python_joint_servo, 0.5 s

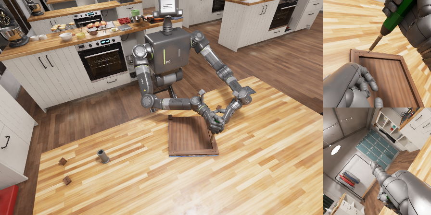R joints 49 11 -52 80 140 48 -16, 697 -20 261, 79 61 2, 61 -79 5, 0, tips 66 95 80, 22 42 73, 5 41 73, -11 38 71, -29 43 75. L joints 53 20 -41 63 93 -74 20, 531 25 120, -58 -67 -45, -81 47 34, 5, tips 17 -33 106, 18 -62 108, 7 -43 74, -10 -40 66, -21 -39 59. Torso joints 283. Base. Camera 1011 -471 850, -68 25 -69, 41 91 -7
right.servo_j([0.861, 0.189, -0.905, 1.388, 2.441, 0.834, -0.283])
right.gripper.move(0.000)
right.move_thumb(0.066, 0.095, 0.080)
right.move_index(0.022, 0.042, 0.073)
right.move_middle(0.005, 0.041, 0.073)
right.move_ring(-0.011, 0.038, 0.071)
right.move_little(-0.029, 0.043, 0.075)
left.servo_j([0.928, 0.347, -0.721, 1.097, 1.630, -1.284, 0.357])
left.gripper.move(0.005)
left.move_thumb(0.017, -0.033, 0.106)
left.move_index(0.018, -0.062, 0.108)
left.move_middle(0.007, -0.043, 0.074)
left.move_ring(-0.010, -0.040, 0.066)
left.move_little(-0.021, -0.039, 0.059)
torso.move(0.283)
base.move(0.000, 0.000, 0.000)

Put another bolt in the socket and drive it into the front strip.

right.servo_j([0.856, 0.166, -0.901, 1.239, 2.338, 0.741, -0.163])
right.move_thumb(0.064, 0.096, 0.079)
right.move_index(0.022, 0.043, 0.069)
right.move_middle(0.005, 0.043, 0.070)
right.move_ring(-0.011, 0.039, 0.068)
right.move_little(-0.029, 0.043, 0.073)
left.servo_j([1.053, 0.300, -0.843, 1.017, 1.494, -1.344, 0.407])
left.move_thumb(0.018, -0.033, 0.107)
left.move_index(0.018, -0.061, 0.107)
left.move_middle(0.007, -0.044, 0.073)
